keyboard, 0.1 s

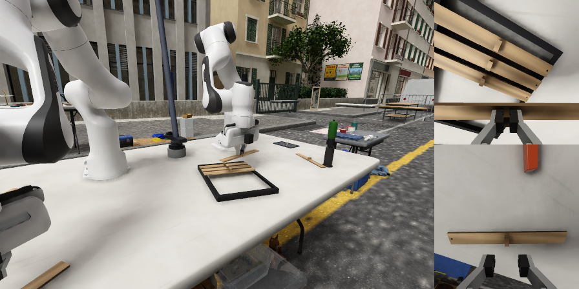R -358 291 256, 0 100 0, 40 0 92, 30. L 104 250 860, 0 100 1, 73 -1 69, 7. Camera 355, 0 25 97, 100 -2 0

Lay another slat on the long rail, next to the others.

L> a8 f7 s16 e7 x7
